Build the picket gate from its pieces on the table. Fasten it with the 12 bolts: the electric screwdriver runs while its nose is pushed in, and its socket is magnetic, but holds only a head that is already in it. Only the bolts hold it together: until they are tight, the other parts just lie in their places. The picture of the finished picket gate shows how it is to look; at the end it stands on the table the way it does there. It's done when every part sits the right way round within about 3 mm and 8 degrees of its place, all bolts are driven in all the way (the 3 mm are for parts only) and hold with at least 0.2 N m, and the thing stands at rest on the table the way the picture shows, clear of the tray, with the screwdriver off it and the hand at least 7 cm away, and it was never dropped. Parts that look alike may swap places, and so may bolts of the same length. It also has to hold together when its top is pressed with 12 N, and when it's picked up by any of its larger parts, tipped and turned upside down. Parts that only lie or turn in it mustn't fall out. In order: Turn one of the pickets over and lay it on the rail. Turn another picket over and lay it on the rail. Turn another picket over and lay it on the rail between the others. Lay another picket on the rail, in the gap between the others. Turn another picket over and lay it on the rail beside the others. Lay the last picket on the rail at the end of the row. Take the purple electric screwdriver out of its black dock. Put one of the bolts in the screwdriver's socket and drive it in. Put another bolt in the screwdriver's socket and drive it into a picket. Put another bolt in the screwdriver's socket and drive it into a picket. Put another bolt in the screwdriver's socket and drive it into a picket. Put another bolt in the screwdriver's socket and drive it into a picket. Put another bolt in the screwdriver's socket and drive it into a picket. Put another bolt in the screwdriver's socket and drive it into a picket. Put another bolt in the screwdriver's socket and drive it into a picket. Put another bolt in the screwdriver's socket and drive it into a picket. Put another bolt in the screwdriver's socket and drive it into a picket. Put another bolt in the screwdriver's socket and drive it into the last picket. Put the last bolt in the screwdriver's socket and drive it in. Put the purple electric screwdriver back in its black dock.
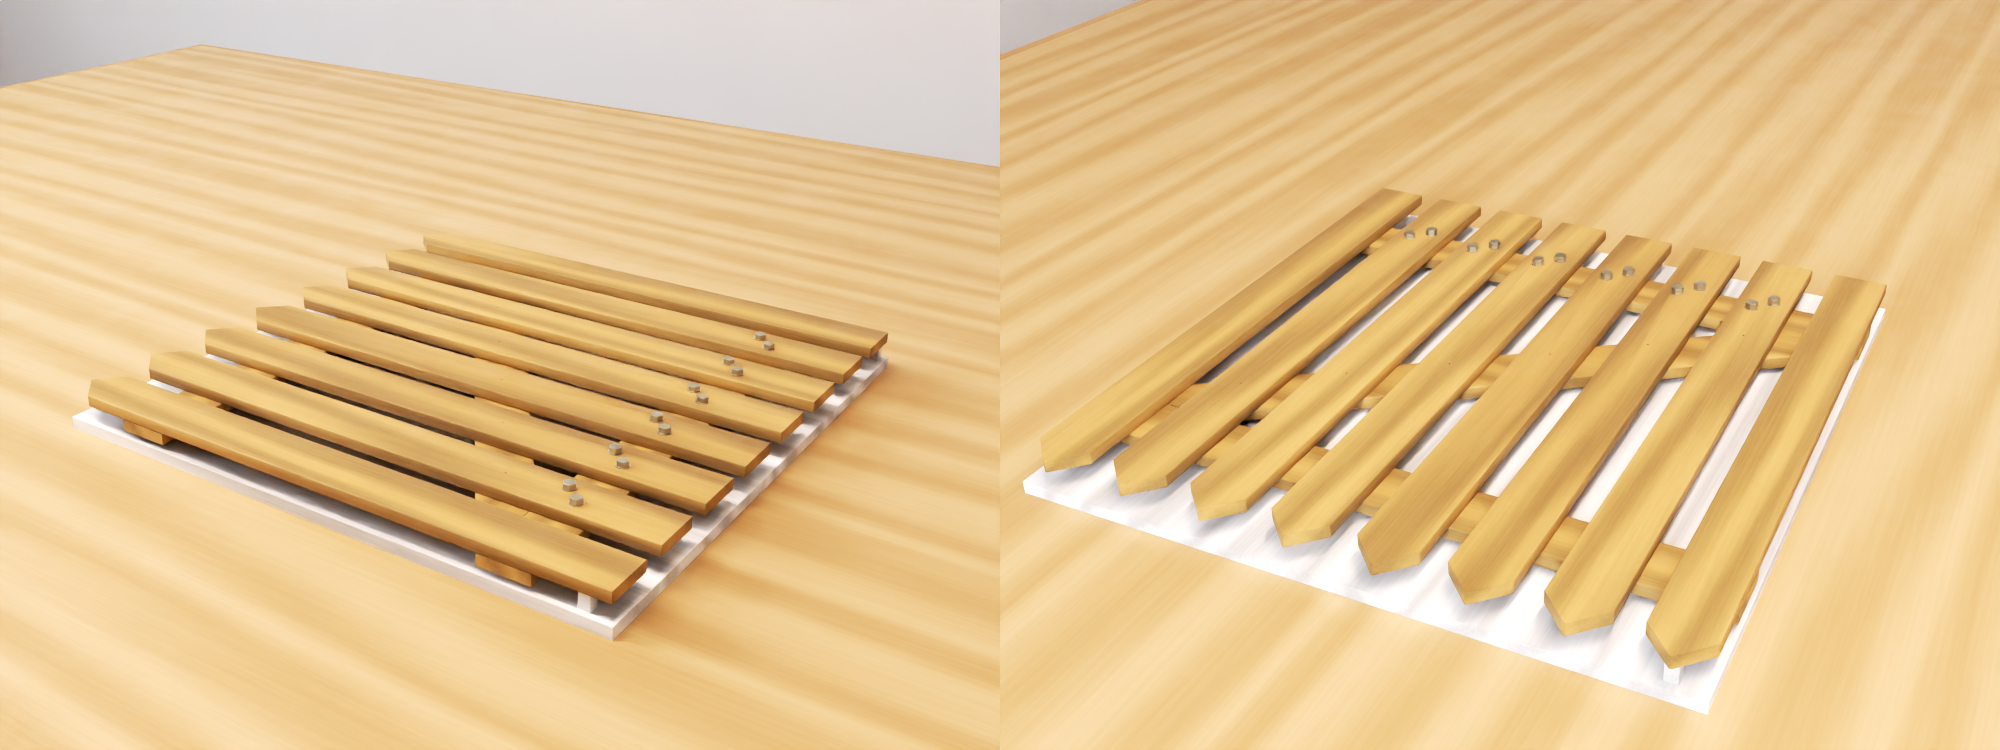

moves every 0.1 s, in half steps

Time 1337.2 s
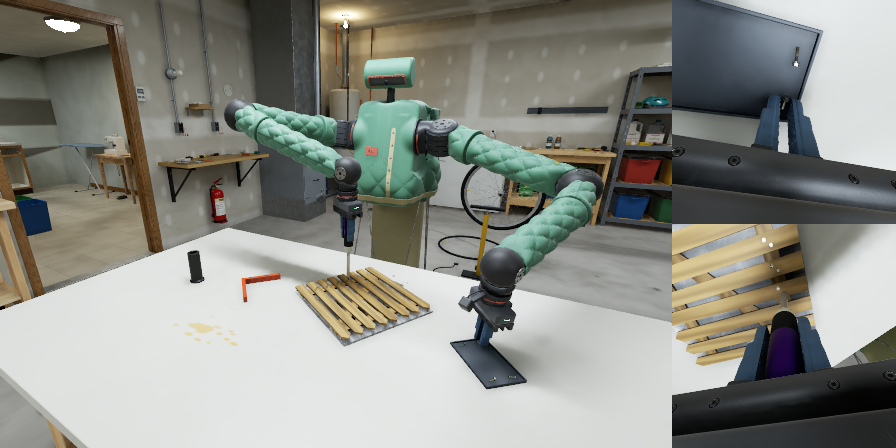C518 R512596495501600500455500589030e416498567 L593635418497599513480486597010e688551493

R499502504 L499502504
R499502504
hold
R500500502
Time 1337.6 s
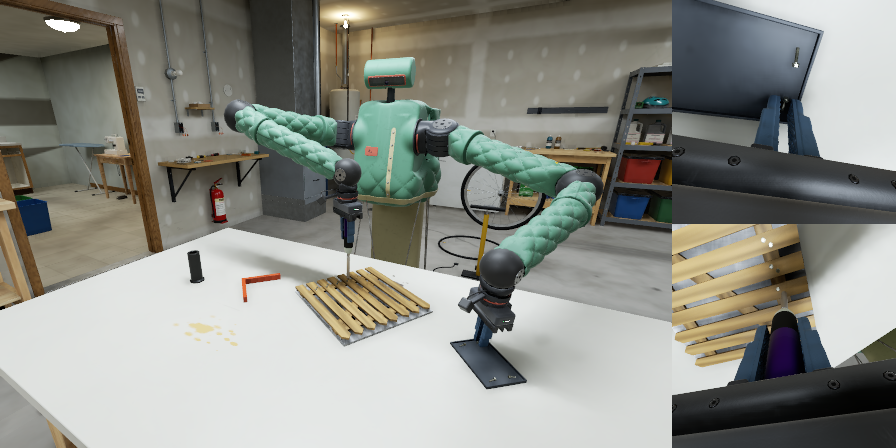C518 R512597495501600500455500590030e416499567 L593636418497599513480487597010e688552493

R500500502
R500502502
R499496504
hold
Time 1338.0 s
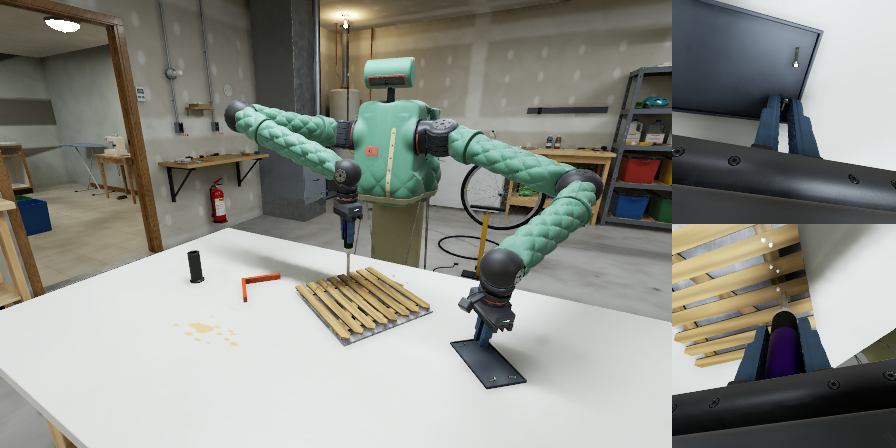C518 R512597495501600500455500590030e416499566 L593636418497599513480487597010e688552493

hold
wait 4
R500496502
hold
hold
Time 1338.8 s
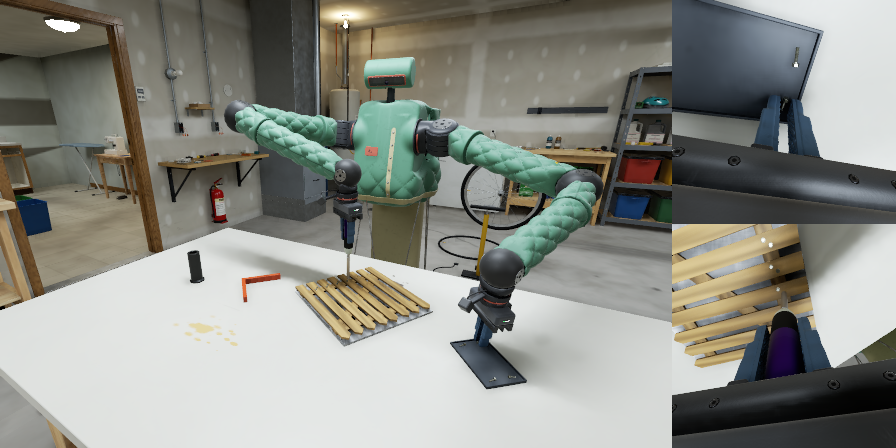C518 R512597494501600500455500590030e416499566 L593636418497599513480487597010e688552493

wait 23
L500496502500500500497
L500496502500500500506
hold
R500498502 L499496504500500500506
hold
hold
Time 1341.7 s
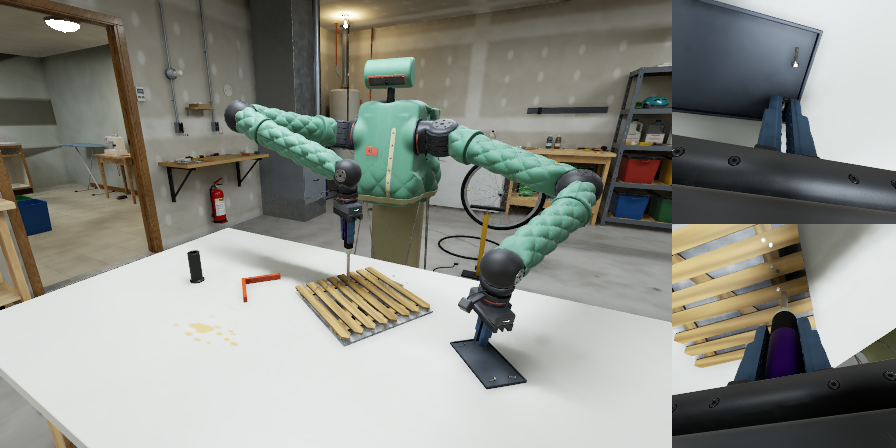C518 R512597494501600501455500590030e416499566 L593636418497599514480486597006e688552493

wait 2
R500500502
R500504502
R499506504
R499506504
R499506504
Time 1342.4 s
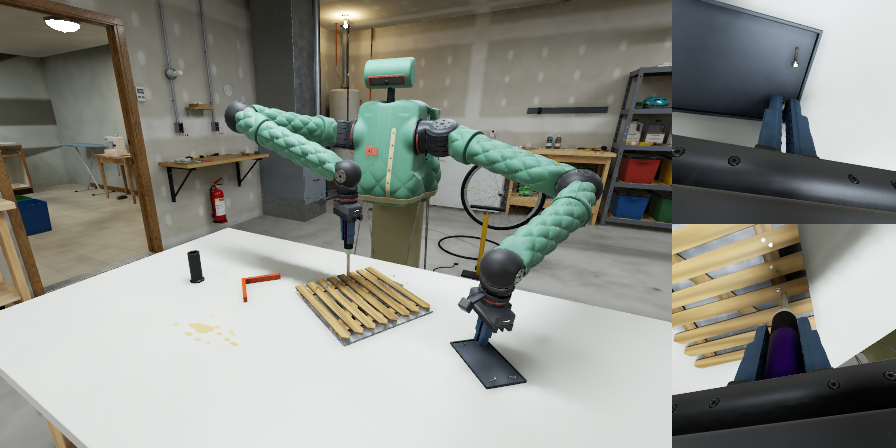C518 R512598494501600500455500590030e416500566 L593636418497599513480486597006e687552493

R500506502 L500496502498500500500
R500506502 L500494500496500499500
L500494498492500499500
L500494498490500498500
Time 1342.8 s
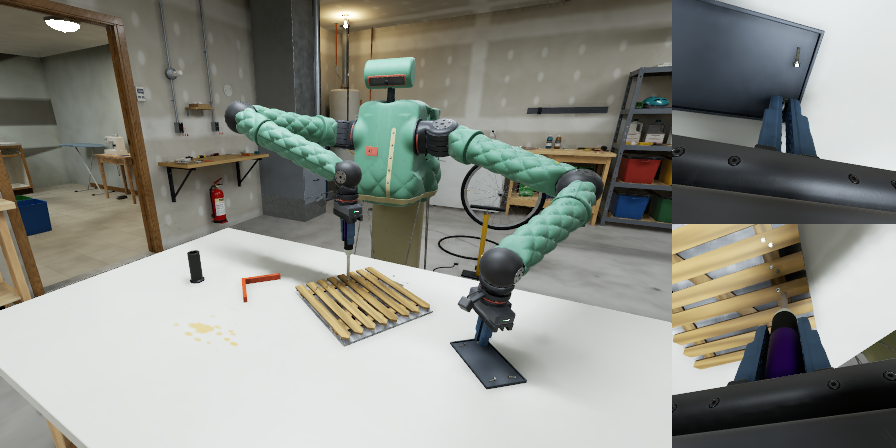C518 R512598494501600501455500590030e416500566 L593635418498599511480489597006e688552493

R499504504 L498496498488500498500
R499506504 L501496496486500498500
L501496496488500498500
L500496498492500499500
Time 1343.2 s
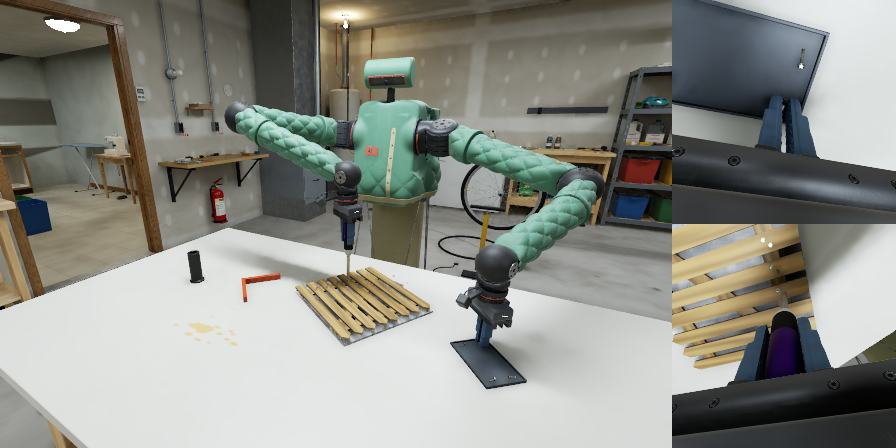C518 R512598494501600500455500590030e416500566 L593635417499600502480498598006e689551494

hold
L500498502498500500515
L502496502500500500504
hold
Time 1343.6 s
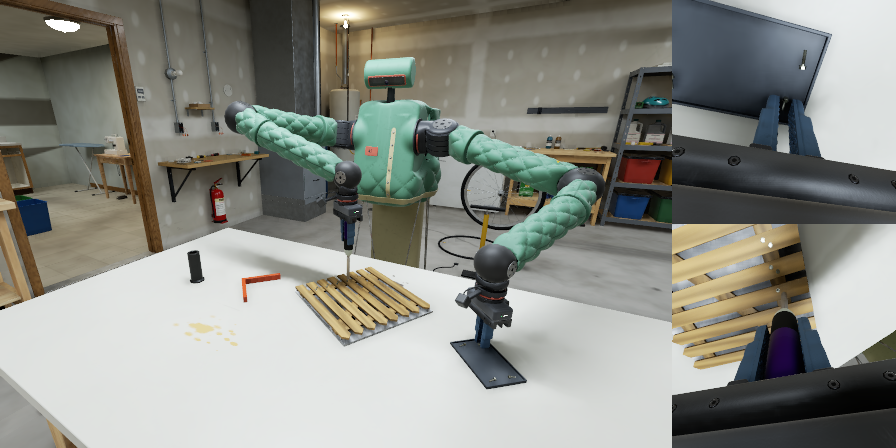C518 R512598494501600501455500590030e416500566 L593636417500600500480500598012e690551494

L502496502500500500496
hold
L502496502500500500496
L502496502
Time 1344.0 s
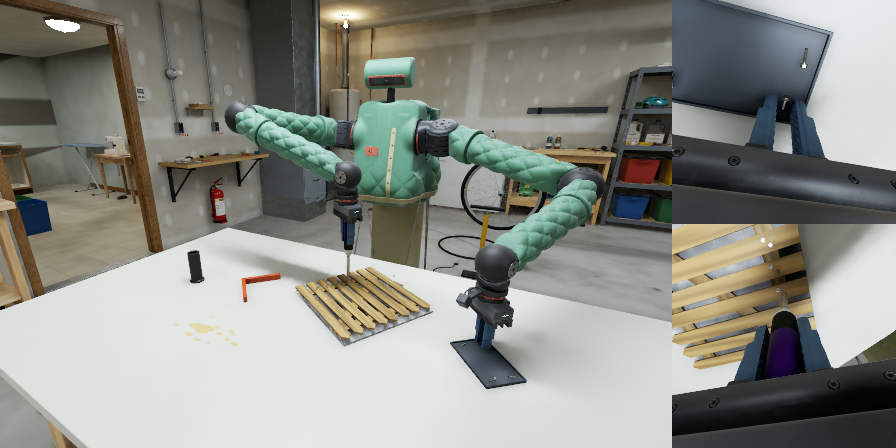C518 R512598494501600501455500590030e416500566 L593636417500600500480500598017e690551494

L504498503
R500504502 L505500505
L505498505
R500504502 L506496503500500500497
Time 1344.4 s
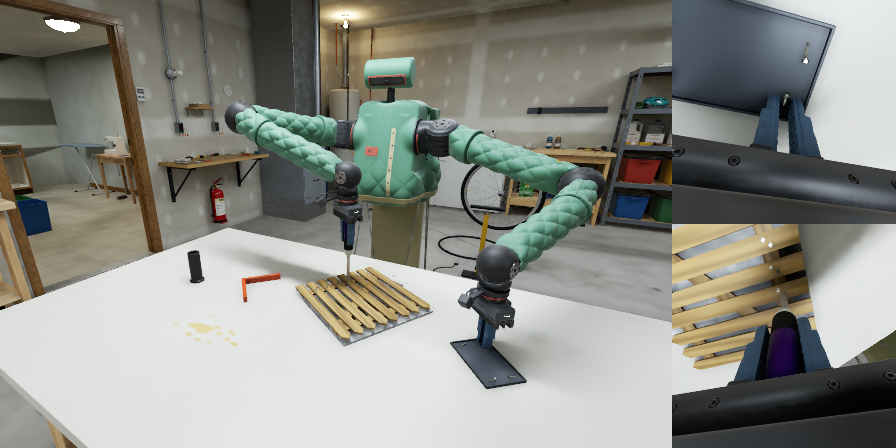C518 R512599494501600501455500590030e416500566 L594636417500600501480499598012e691551495

L502496502
L500498502500500500497
R499504504
hold
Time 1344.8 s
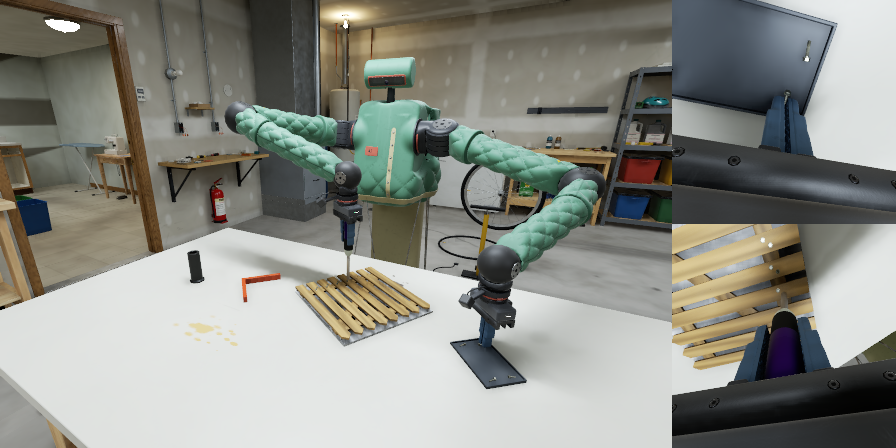C518 R512599494501600501455500590030e416500566 L595636417499600501480499598002e691551495

hold
hold
hold
R500504502
